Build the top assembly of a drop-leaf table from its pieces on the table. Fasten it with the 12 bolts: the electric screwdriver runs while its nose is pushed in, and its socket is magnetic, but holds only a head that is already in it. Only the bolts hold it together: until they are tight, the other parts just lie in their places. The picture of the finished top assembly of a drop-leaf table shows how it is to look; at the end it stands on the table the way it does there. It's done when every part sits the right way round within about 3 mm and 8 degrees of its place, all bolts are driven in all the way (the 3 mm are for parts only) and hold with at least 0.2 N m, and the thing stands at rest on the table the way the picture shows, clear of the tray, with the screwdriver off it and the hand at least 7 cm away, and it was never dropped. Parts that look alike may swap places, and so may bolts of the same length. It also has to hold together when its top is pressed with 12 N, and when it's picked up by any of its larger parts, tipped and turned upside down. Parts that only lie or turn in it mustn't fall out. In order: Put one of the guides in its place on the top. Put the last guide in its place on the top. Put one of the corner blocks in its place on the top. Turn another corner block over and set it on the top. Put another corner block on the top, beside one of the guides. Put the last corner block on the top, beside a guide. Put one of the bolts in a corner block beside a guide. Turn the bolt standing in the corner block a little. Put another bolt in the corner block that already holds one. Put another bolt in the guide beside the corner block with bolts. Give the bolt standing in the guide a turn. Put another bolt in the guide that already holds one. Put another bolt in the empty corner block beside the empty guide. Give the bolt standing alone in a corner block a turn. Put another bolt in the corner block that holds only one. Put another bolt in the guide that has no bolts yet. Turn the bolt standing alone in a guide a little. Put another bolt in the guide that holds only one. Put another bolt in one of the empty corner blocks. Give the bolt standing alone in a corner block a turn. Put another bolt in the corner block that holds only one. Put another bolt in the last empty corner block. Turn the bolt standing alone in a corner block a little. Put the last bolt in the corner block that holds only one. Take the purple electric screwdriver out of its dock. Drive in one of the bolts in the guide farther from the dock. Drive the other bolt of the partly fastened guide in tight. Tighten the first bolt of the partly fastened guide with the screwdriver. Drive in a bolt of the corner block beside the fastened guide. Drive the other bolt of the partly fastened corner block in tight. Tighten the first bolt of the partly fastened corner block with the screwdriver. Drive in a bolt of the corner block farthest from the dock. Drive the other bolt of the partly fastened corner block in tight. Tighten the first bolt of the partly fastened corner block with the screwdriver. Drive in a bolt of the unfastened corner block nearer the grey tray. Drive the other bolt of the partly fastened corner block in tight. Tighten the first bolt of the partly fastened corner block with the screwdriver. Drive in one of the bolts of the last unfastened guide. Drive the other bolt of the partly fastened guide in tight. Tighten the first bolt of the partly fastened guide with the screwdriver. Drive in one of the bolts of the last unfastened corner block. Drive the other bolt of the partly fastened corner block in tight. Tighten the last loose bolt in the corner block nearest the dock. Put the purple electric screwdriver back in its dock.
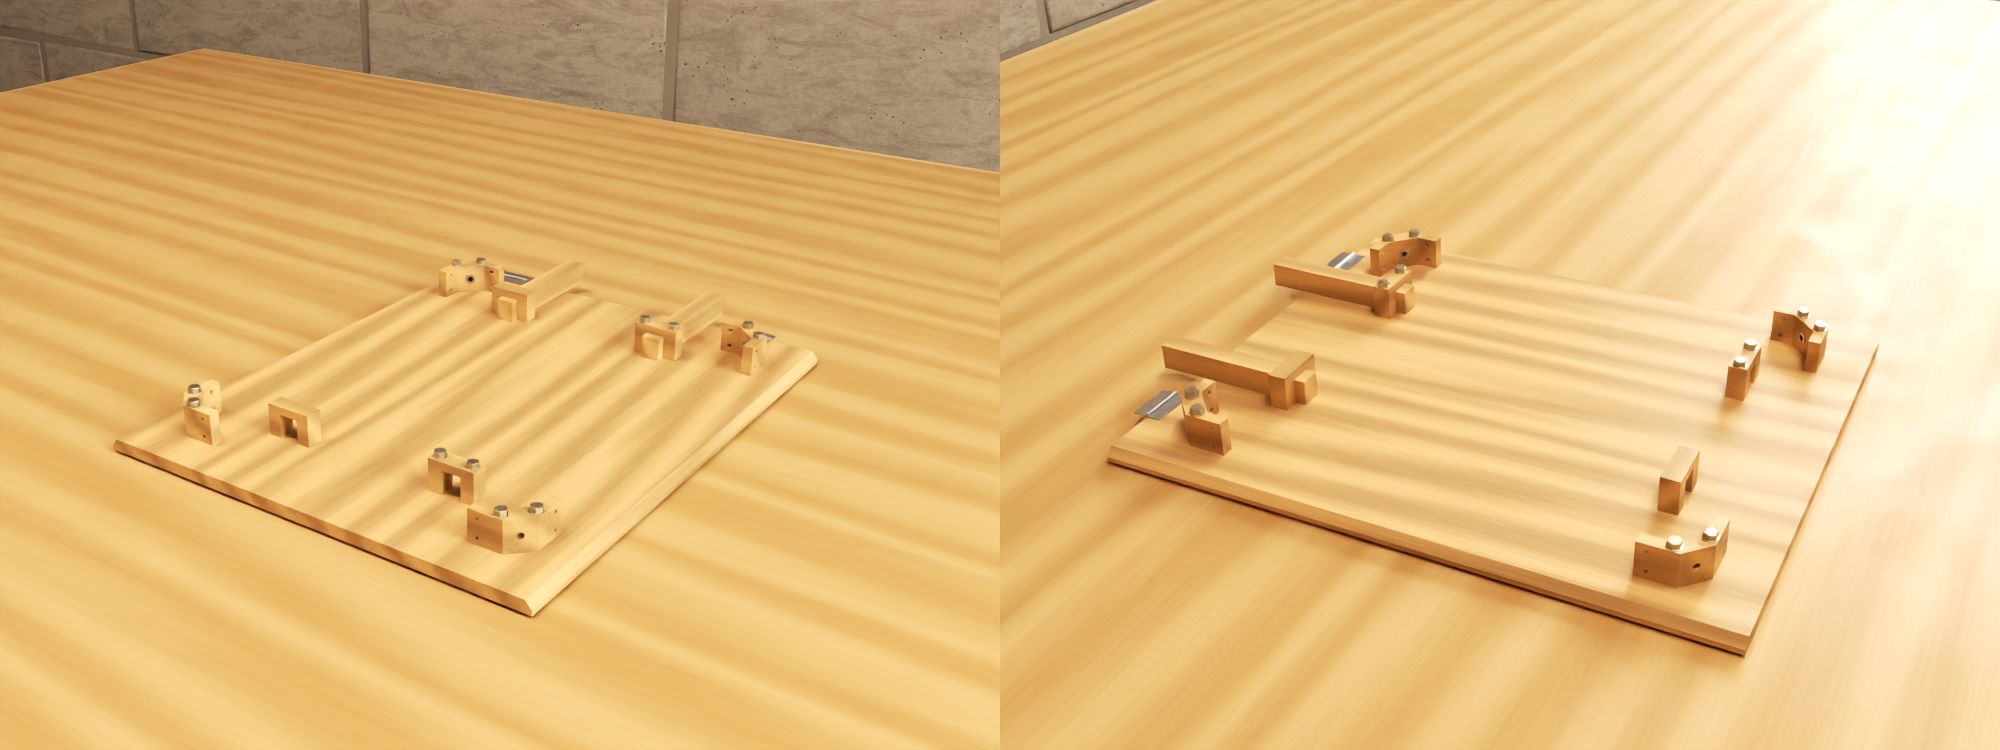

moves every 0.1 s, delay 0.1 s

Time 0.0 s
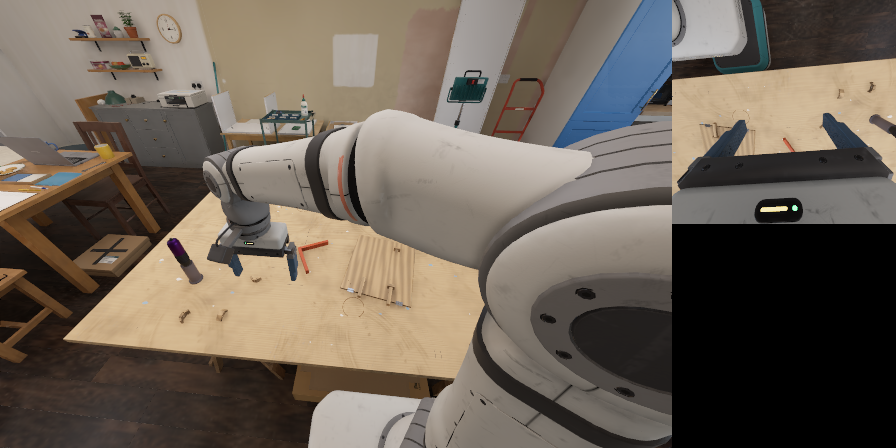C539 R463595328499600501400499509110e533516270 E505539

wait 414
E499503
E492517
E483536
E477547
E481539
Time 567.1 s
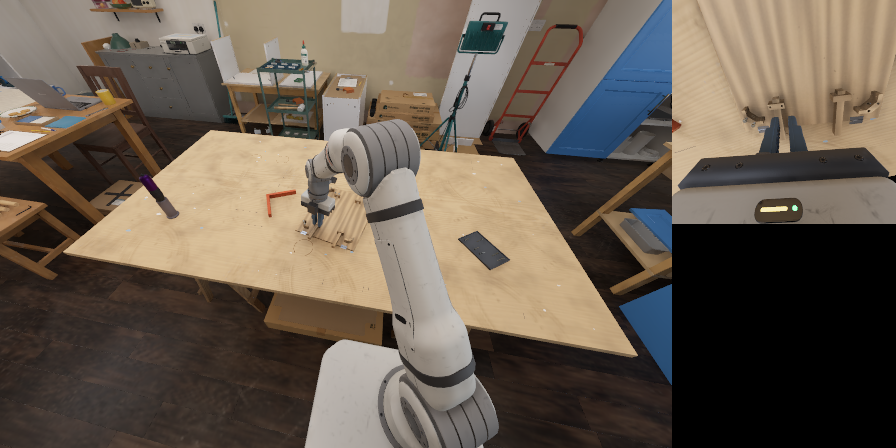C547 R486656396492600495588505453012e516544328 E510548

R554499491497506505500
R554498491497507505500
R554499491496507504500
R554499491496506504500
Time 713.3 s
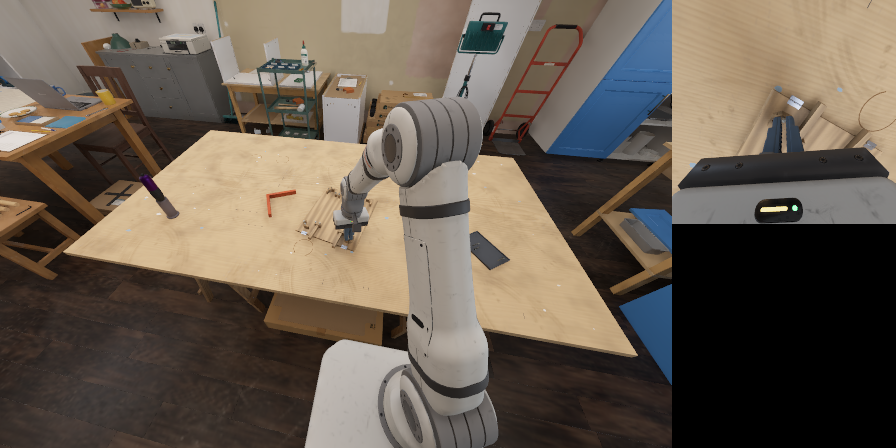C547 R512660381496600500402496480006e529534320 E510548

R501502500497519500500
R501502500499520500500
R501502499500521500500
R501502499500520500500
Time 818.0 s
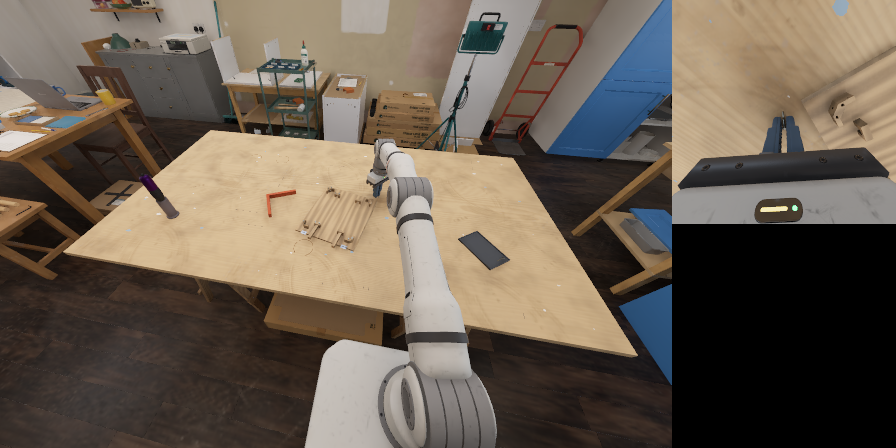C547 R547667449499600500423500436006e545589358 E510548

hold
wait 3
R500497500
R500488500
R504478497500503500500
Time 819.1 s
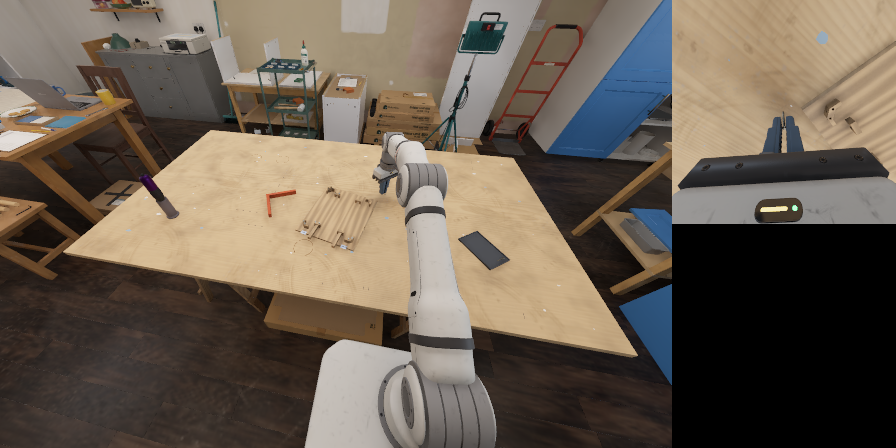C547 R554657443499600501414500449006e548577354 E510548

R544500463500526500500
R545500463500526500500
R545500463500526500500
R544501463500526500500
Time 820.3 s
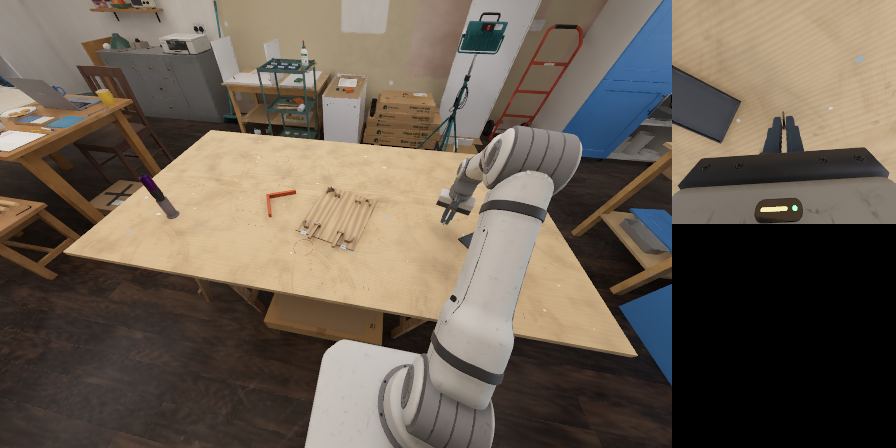C547 R606658400500600502413499550006e575547330 E510548

R544500464499526500500
R543501465500525500500
R540502467500523500500
R533502471500519499500
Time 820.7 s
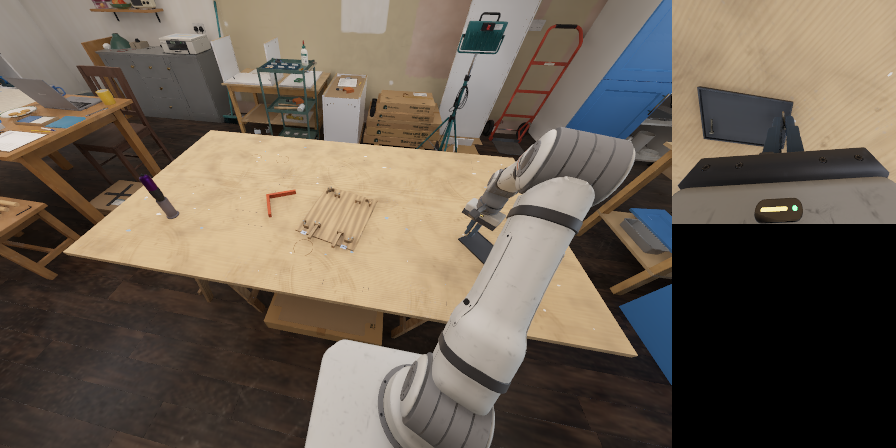C547 R623659385500600502437499578006e583544322 E510548

R526504479499515499500
R518507485499510500500
R512511490500507500500
R507512494500504500500
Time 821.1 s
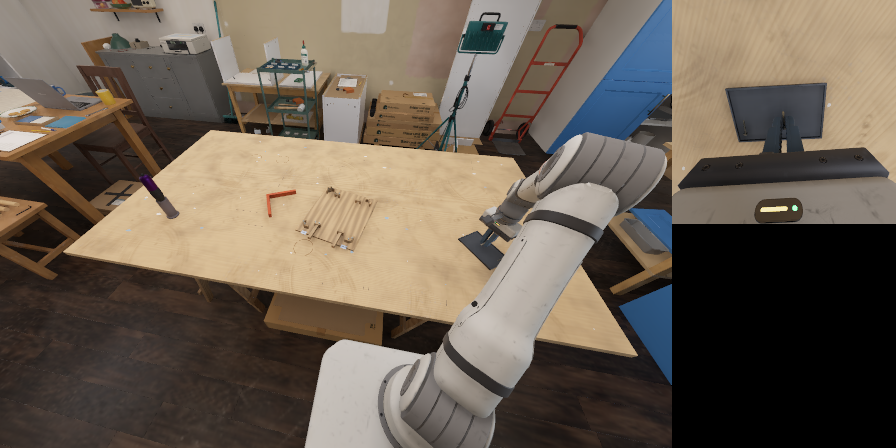C547 R635661375500600501457499590006e589545318 E510548

R503513497
R502511499500501500500
R500507499
hold
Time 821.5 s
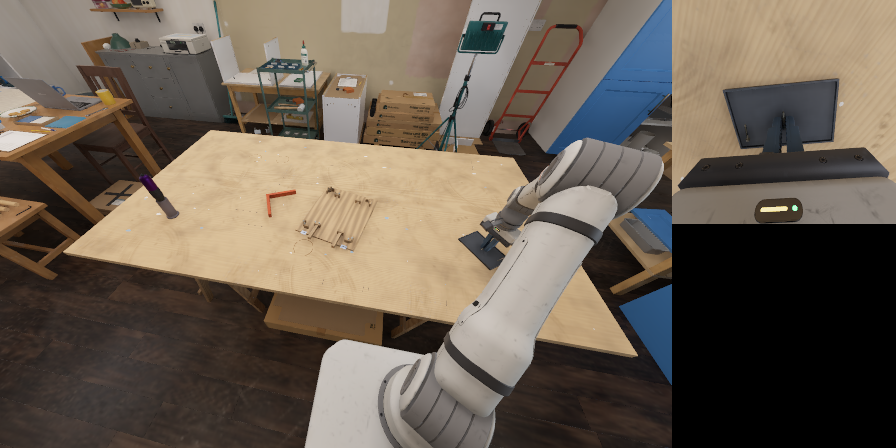C547 R636665374500600501460499592006e592547319 E510548

hold
R500500501
R500500501500500500505
hold
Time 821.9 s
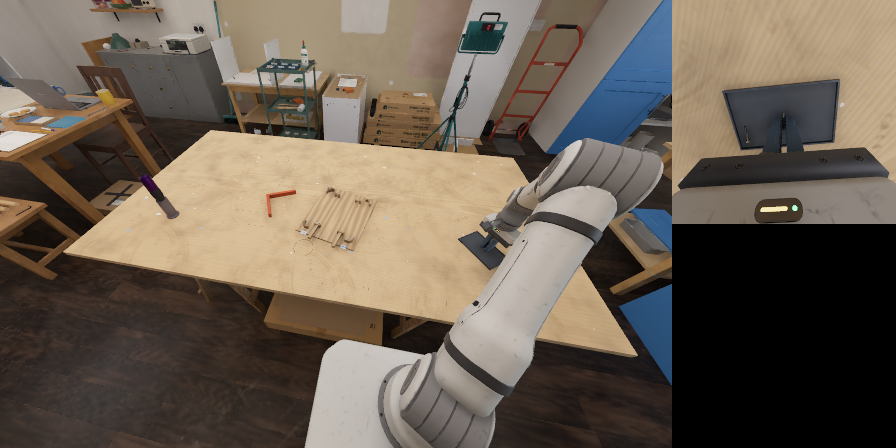C547 R636666374500600501460499592006e592547319 E510548

hold
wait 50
R500499499500500500504
R500492500500499500500
R501483500500497500500
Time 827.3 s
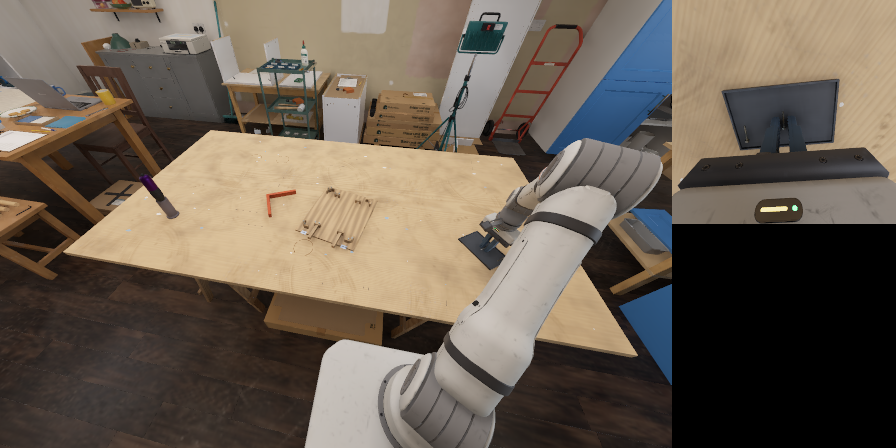C547 R636666374500600501460499592013e592547319 E510548

R501482501499491502497
R500490500499484503500
R500497500498477505500
R500498499498473506500
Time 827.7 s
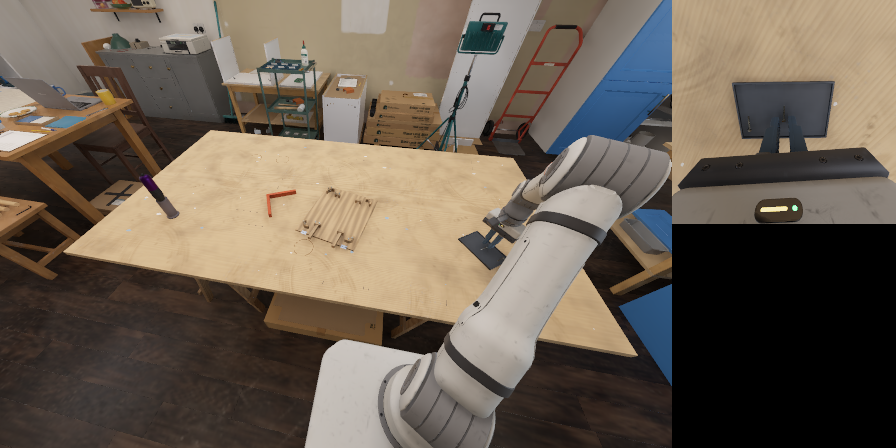C547 R637660375498600500449499586012e591545318 E510548

R500498500499470507500
R499498500500470508500
R499497500501469508500
R500497499501469508500
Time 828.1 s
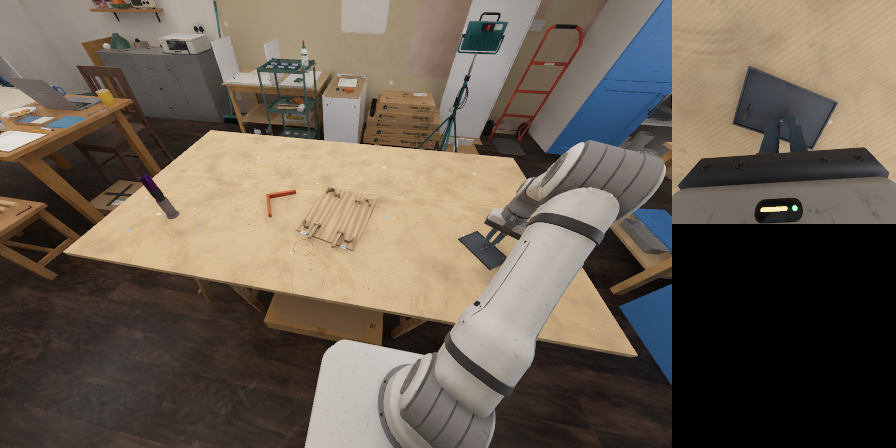C547 R637659374490599496420494559012e593548319 E510548

R500497499502469508500
R500498500503470509500
R500498500503470509500
R500497500504470509500
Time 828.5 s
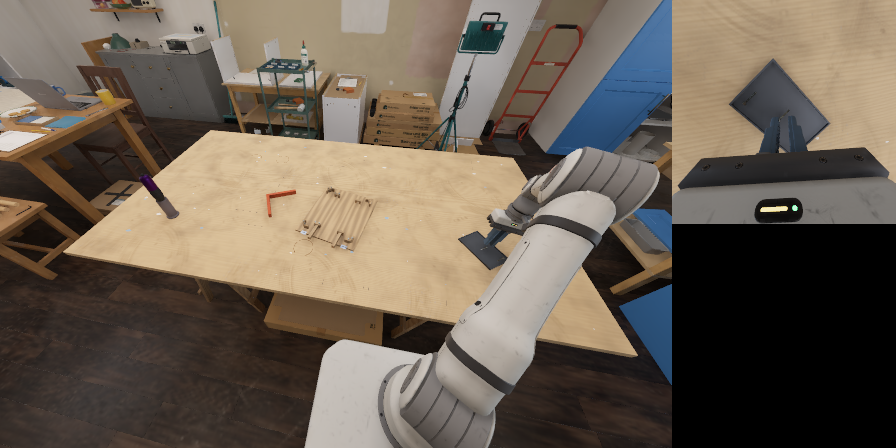C547 R637658374481598492404482520012e596552320 E510548

R500497499505470510500
R500497499505470510500
R500497500506470510500
R499497500506470510500
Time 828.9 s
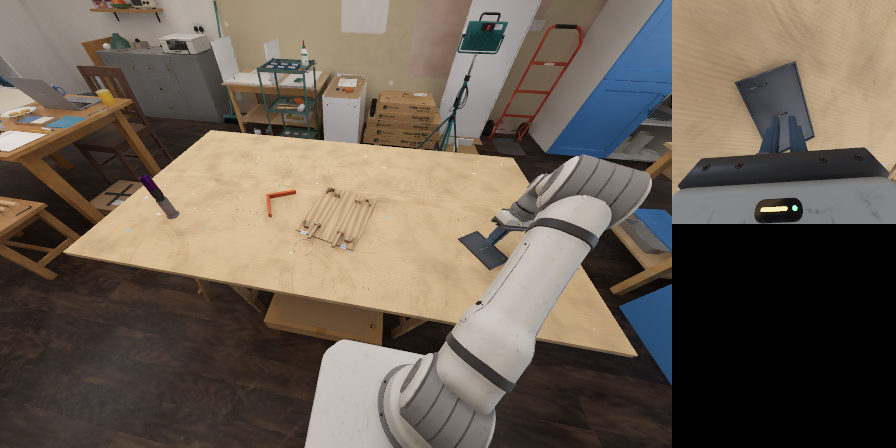C547 R637657374472595488407470477012e599555322 E510548

R500496500507471511500
R500497500508471511500
R500497499509472512500
R499497499509472512500
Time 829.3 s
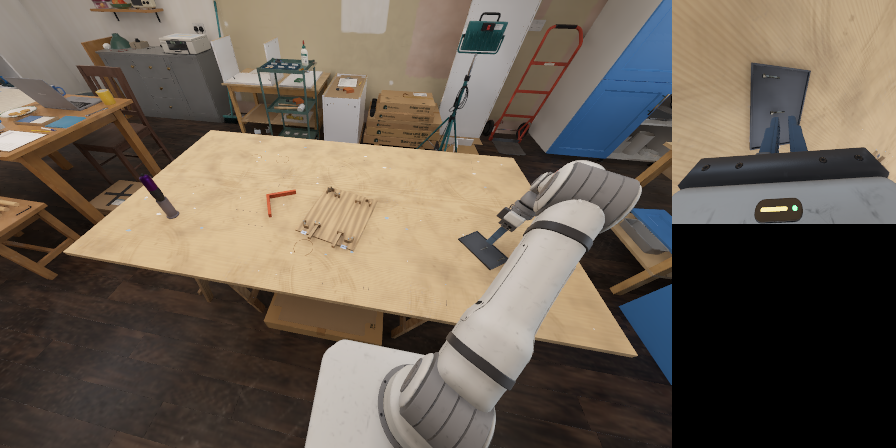C547 R637656374464592484430462439012e602560323 E510548

R500497500509472512500
R500497501510472512500
R500497500511473513500
R500496499512474513500
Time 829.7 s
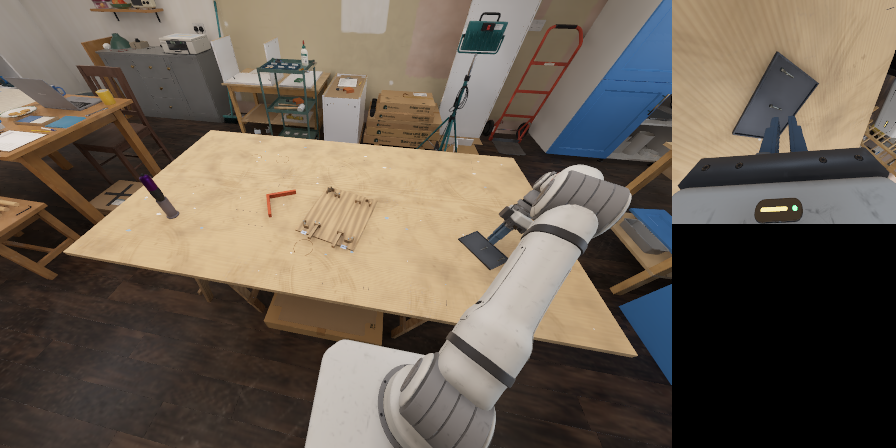C547 R637655374456587480467463413012e604565325 E510548

R500496499512474513500
R500496500513474513500
R500497500513475514500
R500497500513476513500
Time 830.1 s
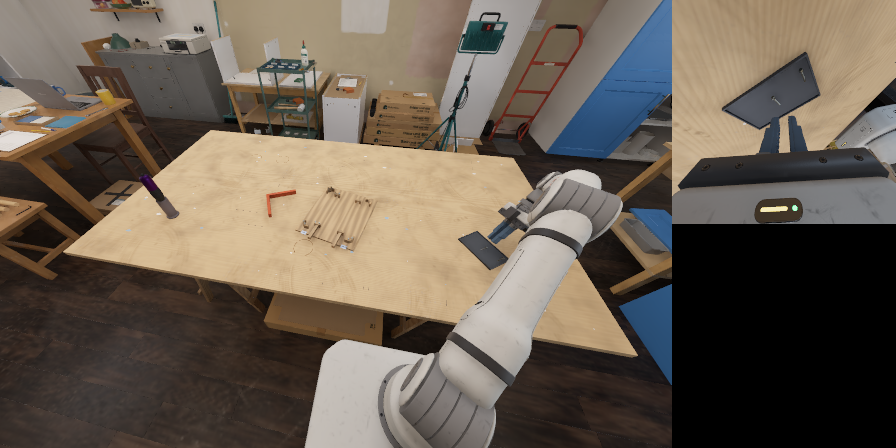C547 R637654374448582476507477403012e607570326 E510548

R500501500511480512500
R500504500509484510500
R500512500506490507500
R500516500504494503500
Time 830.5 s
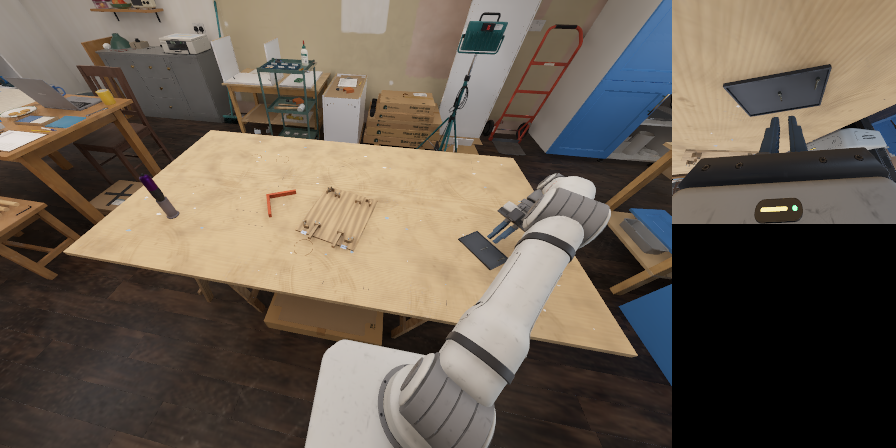C547 R637654375443578473535494407012e609577328 E510548

R499513500
R500506500
hold
hold
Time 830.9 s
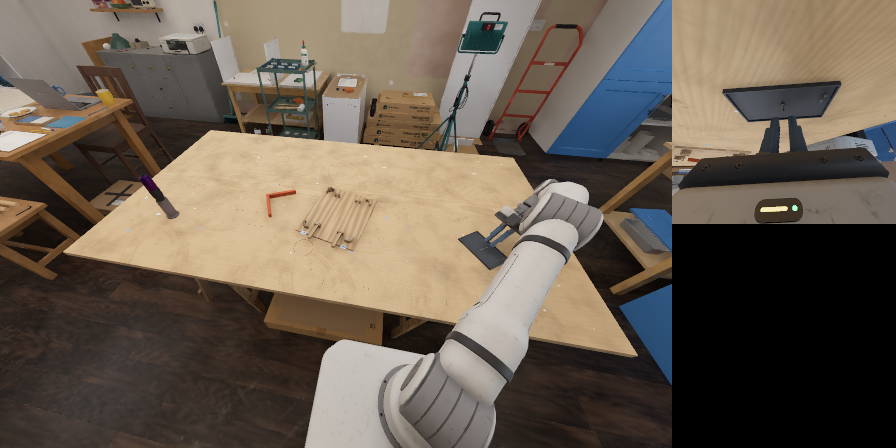C547 R637659375442576472543500410012e610580328 E510548

hold
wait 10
R500502500
R500507500
R500511500500501500500
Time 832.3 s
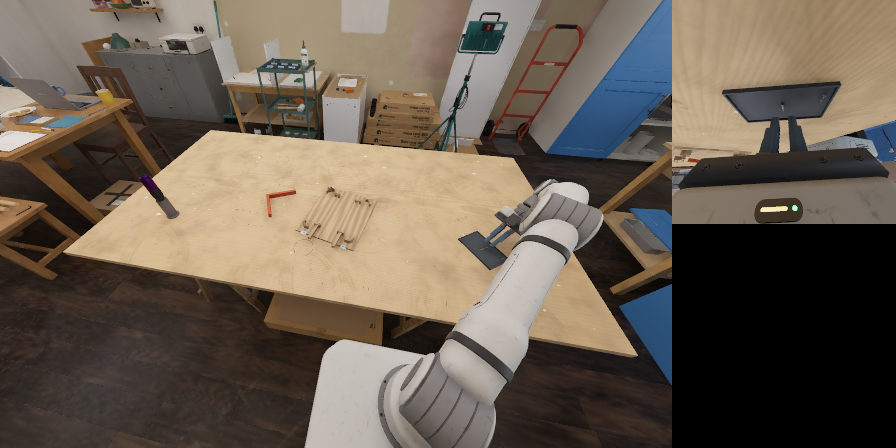C547 R637659375442577473543500410012e610580328 E510548

R501511500
R501509500
R501508500
R500506500
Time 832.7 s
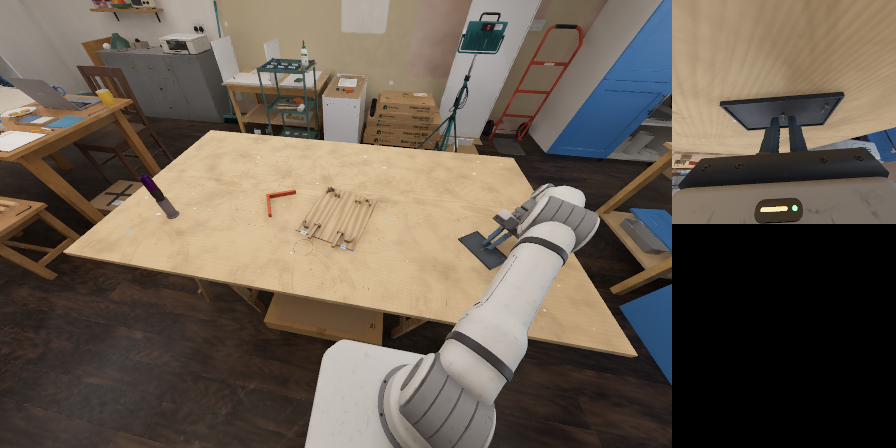C547 R637663375442577473542500409012e611582329 E510548

hold
R500501500
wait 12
R500501500500500500488
hold
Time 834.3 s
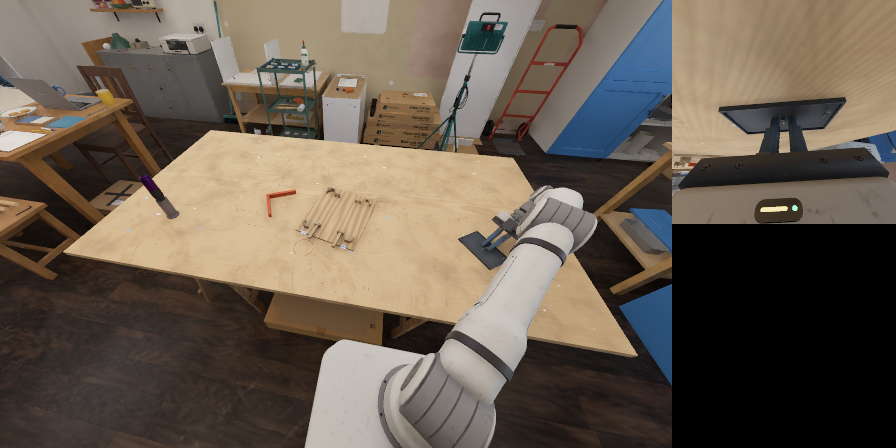C547 R638665375442577473542500409012e611584329 E510548

hold
hold
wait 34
R499497500
R497489500
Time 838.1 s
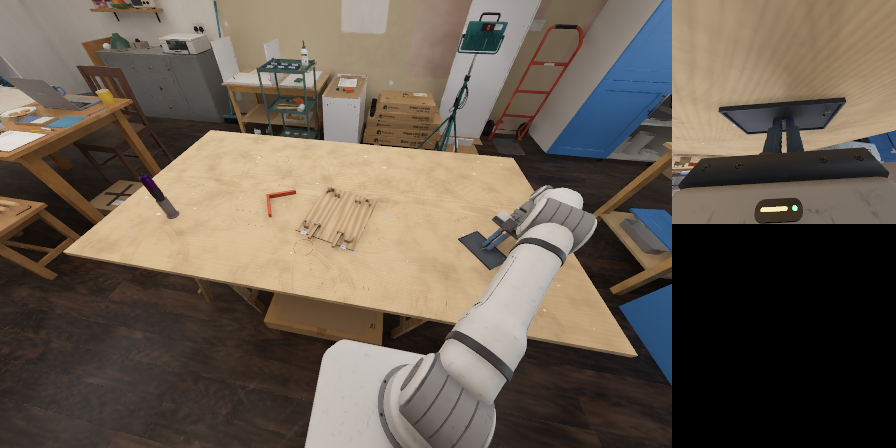C547 R638665375441576473542500409006e611584329 E510548

R491482504502500497500
R477483513506499492500
R462489521508498487500
R454494525510498484500
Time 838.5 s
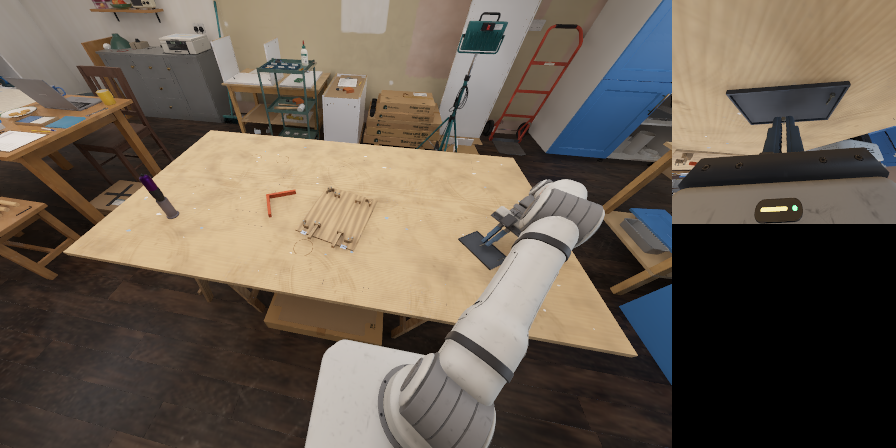C547 R633660377445580476542501409006e607575329 E510548

R453497526510499483500
R453497526511499484500
R452498527510498484500
R453497527510498483500
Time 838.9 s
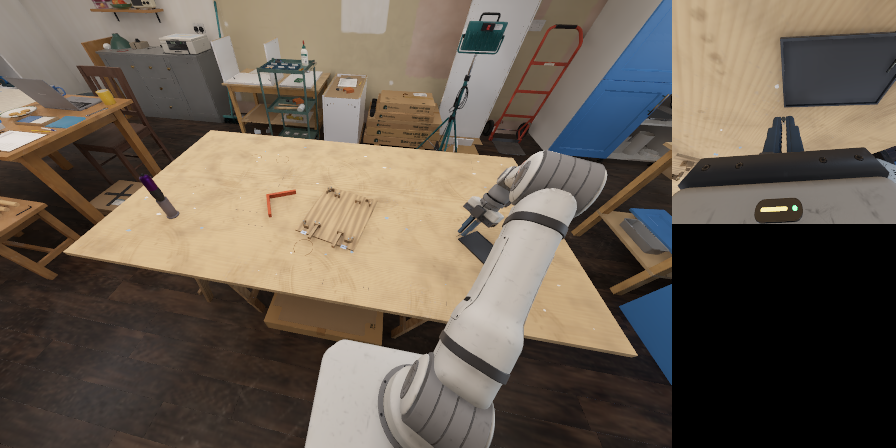C547 R615658387465593486545503411006e590555329 E510548

R453497526510498483500
R453497526510498483500
R454497526510498484500
R454496526510498484500
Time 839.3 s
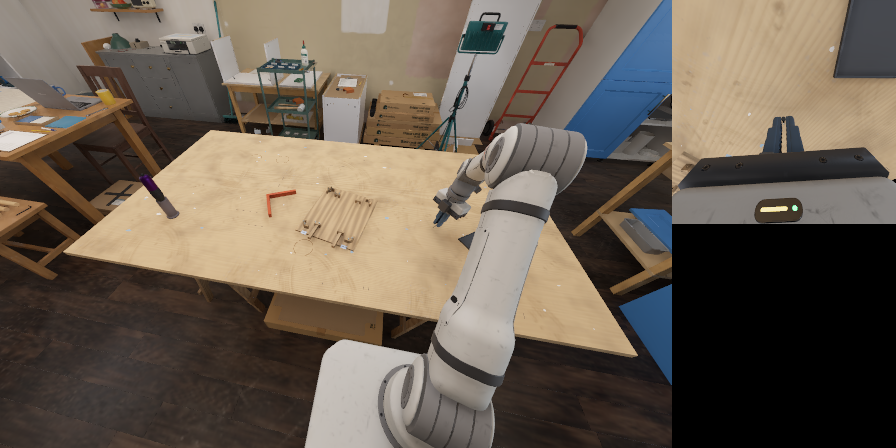C547 R595657398489599499548504413006e572545329 E510548

R454495526510499483500
R452495527510499483500
R451495527509498483500
R452494526509498483500
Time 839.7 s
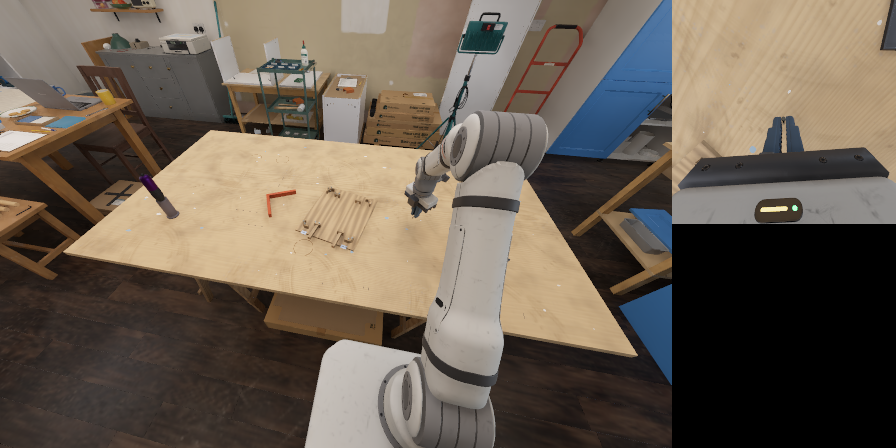C547 R576655409512598513551505414006e556540329 E510548

R452493526509498483500
R452494526509498483500
R452494527509499483500
R453493527509499482500
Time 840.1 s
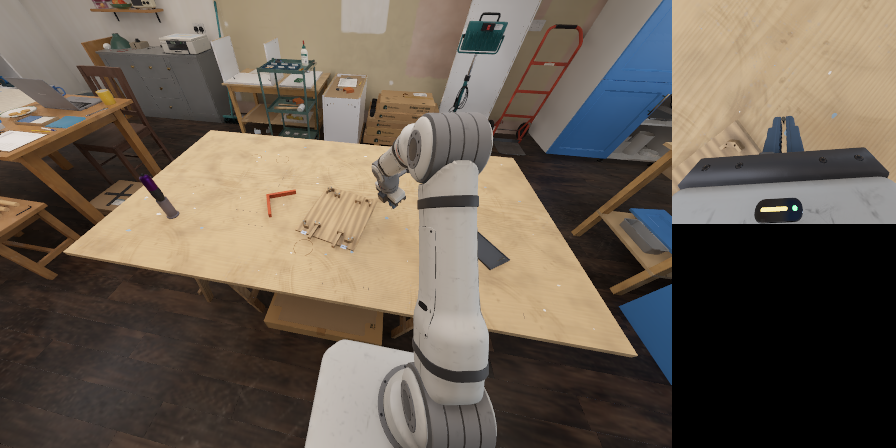C547 R559653418532592523554502416006e540542332 E510548

R455494526509499483500
R459497522508499485500
R468502517506499488500
R480508511503499492500
